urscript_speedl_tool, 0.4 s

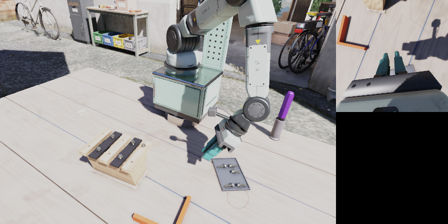R 145 500 537, -53 85 3, 4 -1 100, 18. Camera 596, 1 53 85, 100 -2 0

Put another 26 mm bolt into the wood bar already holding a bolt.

speedl(in_tool([-0.176, 0.056, -0.005, 0.20, 0.65, -0.22]), a=5)
rq_move(207)
